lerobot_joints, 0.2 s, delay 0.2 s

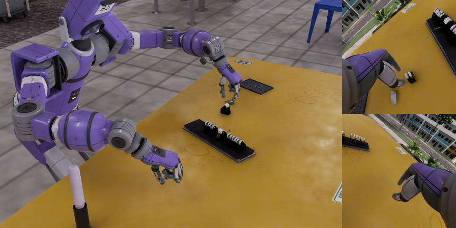R joints 120 53 -86 76 100 -47 -11, 668 -254 101, 6 13 -99, 87 49 11, 17, tips 15 24 125, 15 70 125, 6 43 74, -10 40 66. L joints 86 73 -47 101 68 -68 24, 549 386 74, -9 0 -100, -100 0 9, 17, tips 15 -25 125, 15 -69 126, 6 -43 74, -10 -40 66. Torso joints 292. Base. Camera 1268 -1135 905, -49 73 -48, 84 54 -3
{"right_j1.pos": 120.5, "right_j2.pos": 53.4, "right_j3.pos": -86.3, "right_j4.pos": 75.8, "right_j5.pos": 99.6, "right_j6.pos": -47.3, "right_j7.pos": -10.6, "right_grip.pos": 18, "right_thumb_x.pos": 15.2, "right_thumb_y.pos": 24.5, "right_thumb_z.pos": 124.7, "right_index_x.pos": 15.0, "right_index_y.pos": 69.7, "right_index_z.pos": 125.2, "right_middle_x.pos": 6.4, "right_middle_y.pos": 43.4, "right_middle_z.pos": 74.0, "right_ring_x.pos": -9.9, "right_ring_y.pos": 40.2, "right_ring_z.pos": 65.7, "left_j1.pos": 86.4, "left_j2.pos": 73.1, "left_j3.pos": -47.0, "left_j4.pos": 100.6, "left_j5.pos": 68.1, "left_j6.pos": -68.3, "left_j7.pos": 24.5, "left_grip.pos": 17, "left_thumb_x.pos": 14.7, "left_thumb_y.pos": -24.7, "left_thumb_z.pos": 124.5, "left_index_x.pos": 15.3, "left_index_y.pos": -69.3, "left_index_z.pos": 125.5, "left_middle_x.pos": 6.3, "left_middle_y.pos": -43.2, "left_middle_z.pos": 74.1, "left_ring_x.pos": -9.9, "left_ring_y.pos": -40.4, "left_ring_z.pos": 66.1, "t1.pos": 292.4, "forward.pos": 0.0, "left.pos": 0.0, "turn_left.pos": 0.0}

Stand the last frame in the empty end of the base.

{"right_j1.pos": 120.4, "right_j2.pos": 53.4, "right_j3.pos": -86.3, "right_j4.pos": 75.7, "right_j5.pos": 99.7, "right_j6.pos": -47.3, "right_j7.pos": -10.7, "right_grip.pos": 17, "right_thumb_x.pos": 15.4, "right_thumb_y.pos": 24.7, "right_thumb_z.pos": 124.7, "right_index_x.pos": 14.9, "right_index_y.pos": 69.4, "right_index_z.pos": 125.1, "right_middle_x.pos": 6.4, "right_middle_y.pos": 43.5, "right_middle_z.pos": 73.9, "right_ring_x.pos": -9.9, "right_ring_y.pos": 40.2, "right_ring_z.pos": 65.8, "left_j1.pos": 85.5, "left_j2.pos": 72.7, "left_j3.pos": -47.4, "left_j4.pos": 102.1, "left_j5.pos": 67.0, "left_j6.pos": -67.3, "left_j7.pos": 25.1, "left_grip.pos": 18, "left_thumb_x.pos": 14.8, "left_thumb_y.pos": -24.6, "left_thumb_z.pos": 124.5, "left_index_x.pos": 15.2, "left_index_y.pos": -69.0, "left_index_z.pos": 125.5, "left_middle_x.pos": 5.9, "left_middle_y.pos": -43.7, "left_middle_z.pos": 73.5, "left_ring_x.pos": -9.9, "left_ring_y.pos": -40.4, "left_ring_z.pos": 66.2, "t1.pos": 292.4, "forward.pos": 0.0, "left.pos": 0.0, "turn_left.pos": 0.0}
